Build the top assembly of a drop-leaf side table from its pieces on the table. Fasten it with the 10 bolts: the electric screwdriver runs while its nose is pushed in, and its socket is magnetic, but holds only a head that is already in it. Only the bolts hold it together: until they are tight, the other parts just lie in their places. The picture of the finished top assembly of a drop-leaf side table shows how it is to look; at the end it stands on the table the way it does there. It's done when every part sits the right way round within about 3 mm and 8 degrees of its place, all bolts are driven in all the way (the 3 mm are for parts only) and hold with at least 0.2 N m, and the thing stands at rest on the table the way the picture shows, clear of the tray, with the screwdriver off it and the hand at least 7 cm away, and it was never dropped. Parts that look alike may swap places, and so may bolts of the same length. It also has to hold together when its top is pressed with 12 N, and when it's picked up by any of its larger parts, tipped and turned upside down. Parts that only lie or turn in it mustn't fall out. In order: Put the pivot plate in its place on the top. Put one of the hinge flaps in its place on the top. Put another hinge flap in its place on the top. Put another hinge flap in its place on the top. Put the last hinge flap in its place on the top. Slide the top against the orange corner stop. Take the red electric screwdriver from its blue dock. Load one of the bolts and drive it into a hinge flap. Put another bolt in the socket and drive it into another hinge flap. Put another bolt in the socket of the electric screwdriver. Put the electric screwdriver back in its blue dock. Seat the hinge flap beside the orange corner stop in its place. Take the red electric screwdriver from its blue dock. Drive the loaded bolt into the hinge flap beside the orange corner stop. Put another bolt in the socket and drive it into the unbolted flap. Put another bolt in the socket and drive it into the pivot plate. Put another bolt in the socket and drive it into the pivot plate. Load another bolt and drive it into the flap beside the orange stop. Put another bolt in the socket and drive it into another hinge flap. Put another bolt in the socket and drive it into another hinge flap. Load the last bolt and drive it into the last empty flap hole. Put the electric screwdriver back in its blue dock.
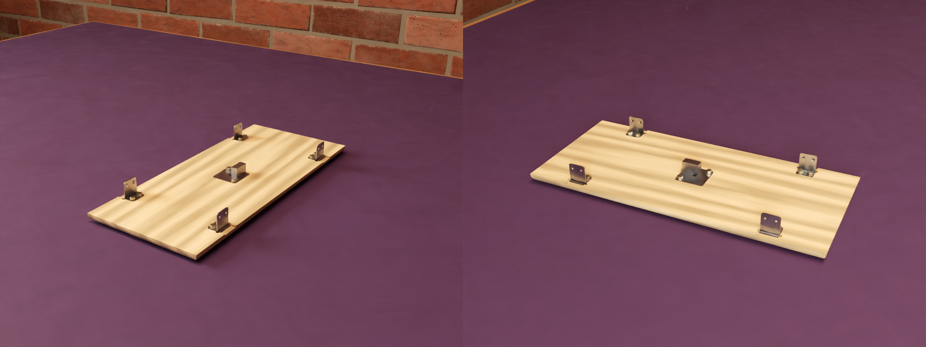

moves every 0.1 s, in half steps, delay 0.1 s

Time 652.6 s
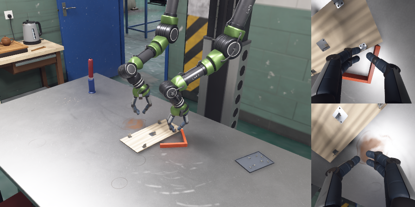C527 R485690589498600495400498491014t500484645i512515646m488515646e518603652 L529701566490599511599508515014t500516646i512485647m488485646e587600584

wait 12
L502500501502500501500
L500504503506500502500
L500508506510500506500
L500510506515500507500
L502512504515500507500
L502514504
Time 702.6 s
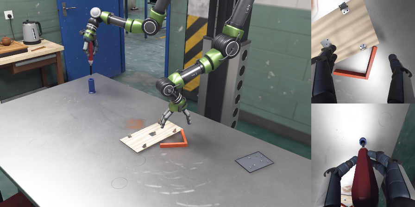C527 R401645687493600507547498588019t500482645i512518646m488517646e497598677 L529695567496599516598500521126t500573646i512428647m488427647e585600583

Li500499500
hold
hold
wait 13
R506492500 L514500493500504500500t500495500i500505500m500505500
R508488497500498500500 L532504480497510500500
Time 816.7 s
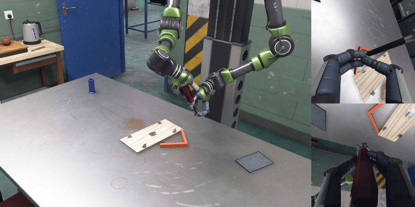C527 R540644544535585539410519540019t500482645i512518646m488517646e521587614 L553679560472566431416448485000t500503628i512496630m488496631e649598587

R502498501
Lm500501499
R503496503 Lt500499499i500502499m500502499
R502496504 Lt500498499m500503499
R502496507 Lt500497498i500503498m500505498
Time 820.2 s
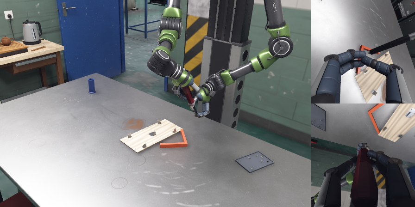C527 R541645544535585539410519540019t500482645i512518646m488517646e521587614 L554681561472566431416448485000t500503629i512497630m488497631e647598586

Lt500499499
Li500500499m500502499
Li500501499
Lt500499499
hold
Lm500502499
hold
Li500501500
Lt500498500
hold
Lt500499500
Lt500501500i500499500m500501499
hold
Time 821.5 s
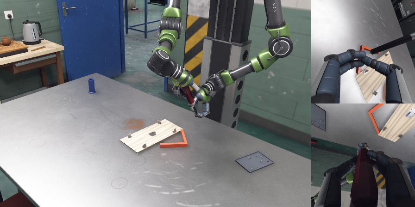C527 R541645544535585539410519540019t500482645i512518646m488517646e521587614 L554682561472566431416448485000t500503629i512498630m488496631e647598586

hold
Lt500498499i500501500m500502499
Lm500503499
hold
Lt500499500m500502499
Lt500499500i500499500m500501499
Lt500499500
Lt500500499
hold
Li500501500
Lt500498499i500502499m500503498
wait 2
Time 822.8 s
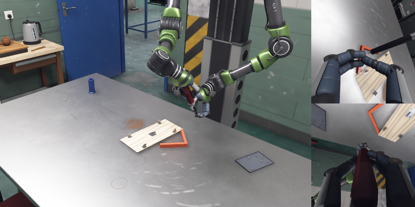C527 R541645544535585539410519540019t500482645i512518646m488517646e521587614 L554682561472566431416448485000t500504628i512498630m488496630e647598586

Lm500502499
Lt500499500i500500501
Li500500501
Li500499500
Lt500499500m500501500
Lt500499500
Lm500501499
Lt500500499
hold
Li500501500m500502499
Lt500498499m500503498
Li500502499
hold
Lt500499500i500501500m500502499
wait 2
Li500499500m500501499
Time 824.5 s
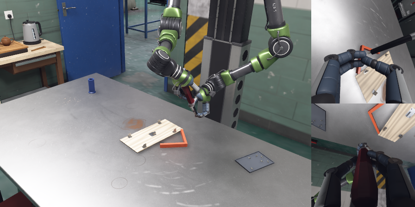C527 R541645544535585539410519540019t500482645i512518646m488517646e521587614 L554682561472566431416448485000t500504628i512498630m488496630e647598586

Lt500499500
hold
Lm500502499
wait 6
R497496503t500518493 L502500504t500500499m500501499
R496492502 L510498506502498501500t500503500i500497500m500498499
R490488505499500502500 L522496508505494504500t500505501m500497500
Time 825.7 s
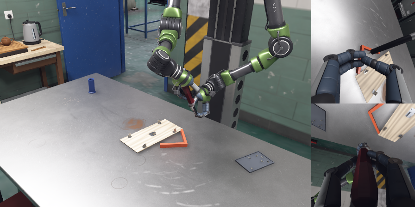C527 R541645544535585539410519540019t500482645i512518646m488517646e521587614 L554682561472566431416448485000t500503629i512497630m488496631e647598586

R481490516496502505500 L539488510513484509500t500510501i500491501m500492500
R471496533491502508500 L559482505521474513500t500506501i500495501m500495501
R459508557486504514500 L581476498530460515500t500505500i500495500m500495500
R451518579482504518500 L595478487535446514500t500501500i500498500m500498500
R445528595479506522500 L603492472536434513500m500499500
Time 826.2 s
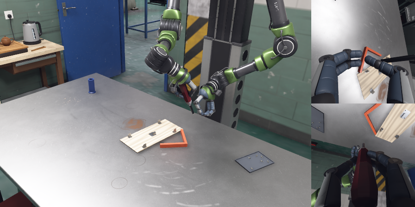C527 R537645548532588535410517540019t500482645i512518646m488517646e521591620 L563680562476572435422446469005t500512629i512490631m488489631e652595580

R442532603478506523500 L599512458535426509500i500500501m500501500
R440534604478506523500 L588532449532422506500i500501500m500501500
R440534601478504523500 L578548443530422502500i500501500m500501500
R441534600478504523500 L569558438528424501500t500498499i500502499m500501499
R441536600478504523500 L563562433527426502500t500498500i500501500m500501500
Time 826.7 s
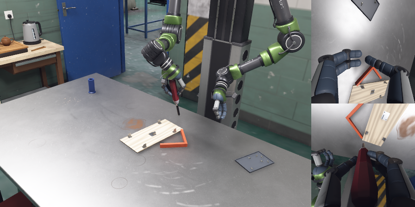C527 R525652566519596519410510542019t500482645i512518646m488517646e524602646 L582683554500585448452454425006t500513629i512489631m488489630e659593592

R444536597479504522500 L563564430527428502500t500499499i500501499
R446538591481506523500 L565564427527430505500t500497498i500503498m500503499
R455536575483504520500 L571562423529432506500t500496497i500504498m500504498
R465538560487504515500 L575558422529432512500t500496498
R476534540491502511500 L579554420530432517500
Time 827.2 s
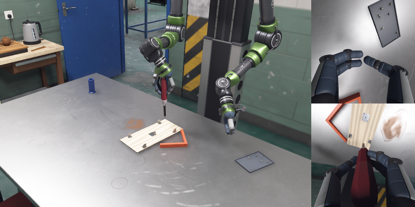C527 R513660584505600504410503544019t500482645i512518646m488517646e531605668 L595696541519594472496472404000t500509627i512492629m488492629e640598616

R485532524 L581548417530434523500t500498500i500502500m500502500
R492522512 L577540421526440525500
R498514506 L567534431522450524500i500502500
L551528449514462520500t500498500i500502500m500502500
L533524468508476515500
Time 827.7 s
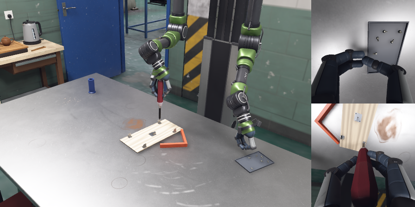C527 R510666589501600500411501545019t500482645i512518646m488517646e534605673 L609706526511599498541494409000t500506627i512495629m488494629e618603611

L520516483i500502499
L509508492502494504500t500498499i500502499m500502499
R502496501 L504502498
L502500501t500498499i500502499
hold
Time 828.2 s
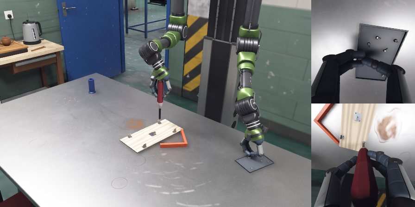C527 R510666589501600500411500545019t500482645i512518646m488517646e534605673 L613709522503600503551501414000t500505627i512496629m488496629e615604604

hold
hold
Lt500498499
hold
Lm500502499
hold
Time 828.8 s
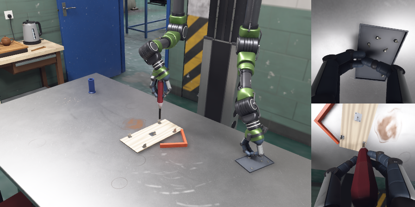C527 R510666589501600500411500545019t500482645i512518646m488517646e534605673 L613709522504600503551501414000t500505627i512496629m488496629e615604604

hold
hold
hold
hold
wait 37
R502506501 L502502501
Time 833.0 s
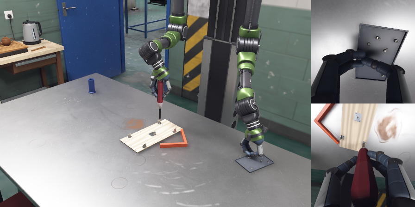C527 R510666589501600500411500545019t500482645i512518646m488517646e534605673 L613709522504600503551501414000t500505627i512496629m488496629e615604604

R498518499t500519492 L500508503
R500524497 L499512502
R500522497 L500512500
R501516498 L500510497
R502510501 L501506493
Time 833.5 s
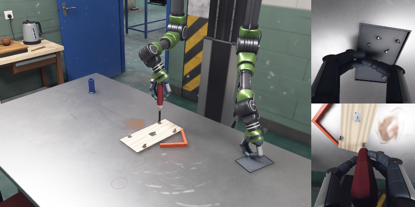C527 R510670589501600500411500545019t500482645i512518646m488517646e533605672 L613711522504600503551501414000t500505627i512496629m488496629e615605603

R502504501 L500504487
R502502501 L501502483m500502500
L500500482
L501500483
L502496488
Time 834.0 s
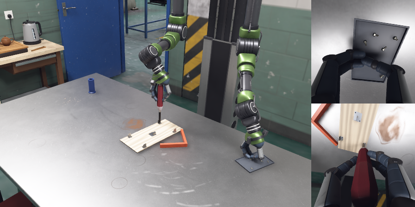C527 R510671589501600500411500545019t500482645i512518646m488517646e533605672 L613712519504600503551501414000t500505627i512496629m488496628e614605600

L501488496
L501484498t500499500i500501500m500499500
L500482500t500505502i500496501m500495501
L500480503t500509502i500491501m500491501
L500478503t500510502i500491501m500491501
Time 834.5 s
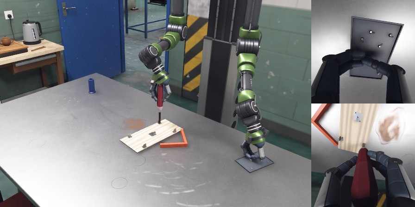C527 R510671588501600500411500545019t500482645i512518646m488517646e533605672 L613710517504600503551501414000t500507628i512494630m488494630e614605600

L500482503
hold
Lt500501500
hold
L502498501
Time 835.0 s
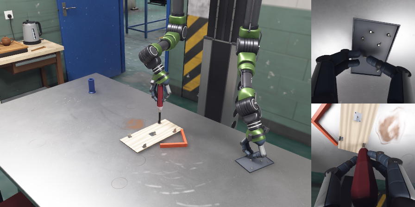C527 R510671588501600500411500545019t500482645i512518646m488517646e533605672 L613707517504600503551501414012t500515629i512486630m488486630e615605602

hold
hold
hold
hold
hold
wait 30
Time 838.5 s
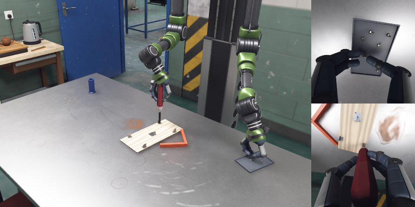C527 R510671588501600500411500545019t500482645i512518646m488517646e533605672 L613707517504600503551501414012t500515629i512486630m488486630e615605602

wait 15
R500498503
hold
R500500503
hold
hold
R499500502
R500500500
